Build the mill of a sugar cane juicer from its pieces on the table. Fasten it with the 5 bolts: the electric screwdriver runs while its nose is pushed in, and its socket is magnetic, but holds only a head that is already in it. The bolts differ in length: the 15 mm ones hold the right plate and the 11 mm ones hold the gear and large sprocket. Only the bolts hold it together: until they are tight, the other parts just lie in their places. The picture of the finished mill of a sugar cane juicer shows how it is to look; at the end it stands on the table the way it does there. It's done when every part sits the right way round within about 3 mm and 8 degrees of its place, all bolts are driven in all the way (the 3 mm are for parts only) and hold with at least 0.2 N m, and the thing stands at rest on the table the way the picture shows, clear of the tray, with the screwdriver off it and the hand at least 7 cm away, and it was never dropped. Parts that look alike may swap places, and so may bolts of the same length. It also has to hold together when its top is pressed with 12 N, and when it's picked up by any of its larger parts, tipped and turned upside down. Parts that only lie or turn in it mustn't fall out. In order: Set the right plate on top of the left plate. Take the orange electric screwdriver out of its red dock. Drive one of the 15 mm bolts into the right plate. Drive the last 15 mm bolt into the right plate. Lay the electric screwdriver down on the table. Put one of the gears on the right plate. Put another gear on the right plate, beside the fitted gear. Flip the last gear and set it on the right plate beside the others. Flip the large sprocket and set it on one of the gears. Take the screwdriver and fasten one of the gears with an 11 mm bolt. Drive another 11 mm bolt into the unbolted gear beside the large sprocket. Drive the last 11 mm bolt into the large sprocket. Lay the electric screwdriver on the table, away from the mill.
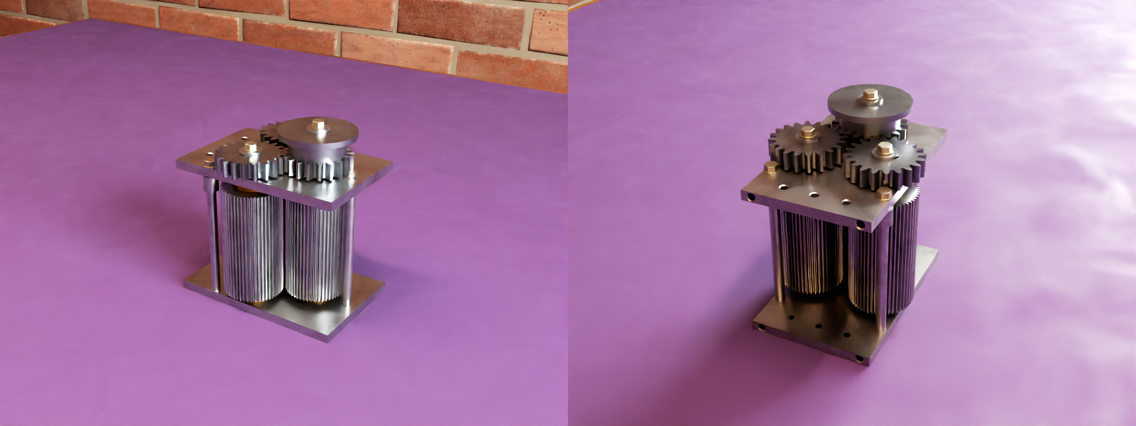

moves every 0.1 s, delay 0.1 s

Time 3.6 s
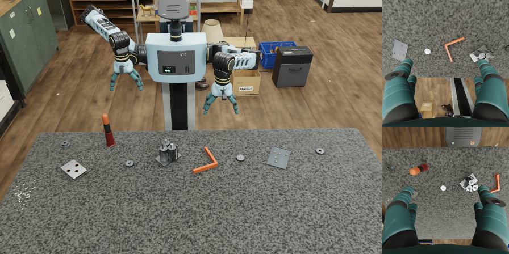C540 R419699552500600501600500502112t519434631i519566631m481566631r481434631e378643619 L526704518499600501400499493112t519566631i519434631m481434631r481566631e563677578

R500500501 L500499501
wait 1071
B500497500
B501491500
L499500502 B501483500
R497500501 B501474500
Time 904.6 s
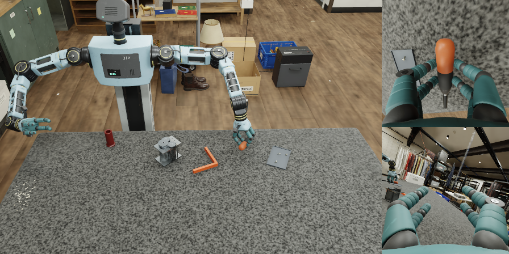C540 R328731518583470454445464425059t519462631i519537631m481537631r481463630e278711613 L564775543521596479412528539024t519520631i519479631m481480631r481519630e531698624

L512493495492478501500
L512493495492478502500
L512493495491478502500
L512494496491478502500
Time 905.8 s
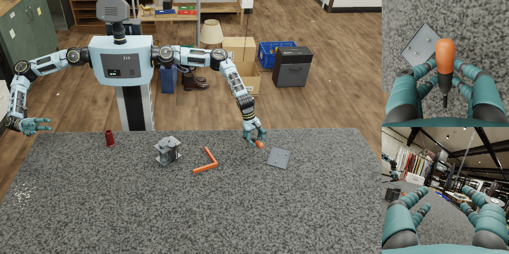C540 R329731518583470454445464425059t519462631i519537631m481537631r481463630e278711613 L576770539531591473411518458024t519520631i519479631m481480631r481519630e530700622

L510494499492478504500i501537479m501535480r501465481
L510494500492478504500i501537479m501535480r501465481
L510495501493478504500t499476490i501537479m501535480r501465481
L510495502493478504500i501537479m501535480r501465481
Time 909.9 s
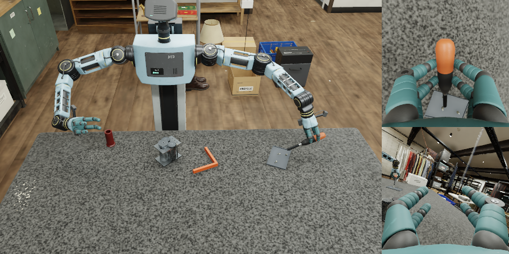C540 R386731519583470454445463425059t519462631i519537631m481537631r481463630e335711614 L646766539536591480499479402024t518520631i519479631m481480631r481519630e586702615

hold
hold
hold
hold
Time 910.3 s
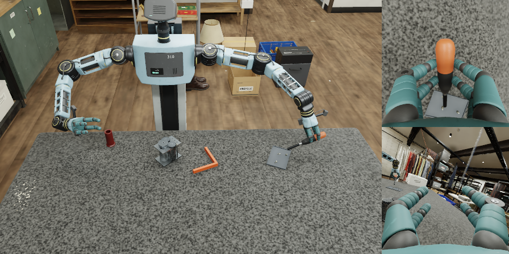C540 R385731519583470454445464425059t519462631i519537631m481537631r481463630e335711614 L645765539537591480499479402024t518520631i519479630m481480630r481519630e586702614

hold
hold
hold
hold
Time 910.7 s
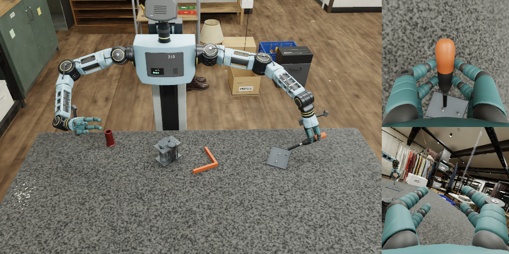C540 R386731519583470454445464425059t519462631i519537631m481537631r481463630e335711614 L646766539537591480499479402024t518520631i519479630m481480630r481519630e586702614

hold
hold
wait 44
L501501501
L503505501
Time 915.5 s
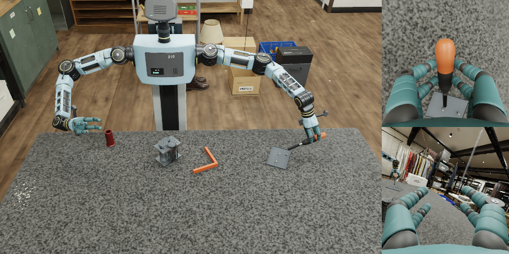C540 R385731519583470454445464425059t519462631i519537631m481537631r481463630e335711614 L646766539537591480499479402024t518520631i519479630m481480630r481519630e586702614

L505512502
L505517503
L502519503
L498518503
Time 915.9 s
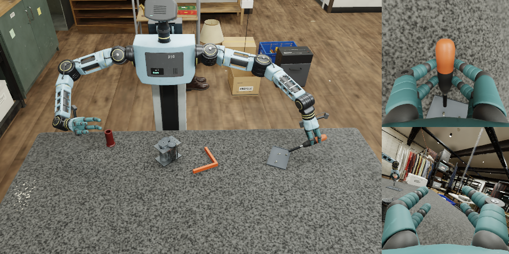C540 R385731519583470454445464425059t519462631i519537631m481537631r481463630e335711614 L648771540537591480499479402024t518520631i519479630m481480630r481519630e585704612

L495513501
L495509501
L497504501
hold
